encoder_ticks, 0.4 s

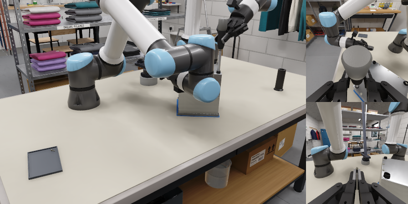R joints 1 36 80 31 75 1, 435 -217 217, -97 25 -6, 25 97 0, 2. L joints 12 4 107 129 37 -69, 514 -12 335, 0 -82 -57, -100 0 -1, 29. Camera 1220 -866 521, -74 54 -39, 59 81 0
2055,2460,2964,2400,2897,2061,2,2186,2099,3268,3514,2465,1259,29

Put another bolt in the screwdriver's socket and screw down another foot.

2055,2461,2964,2400,2897,2060,0,2187,2102,3270,3514,2466,1259,19
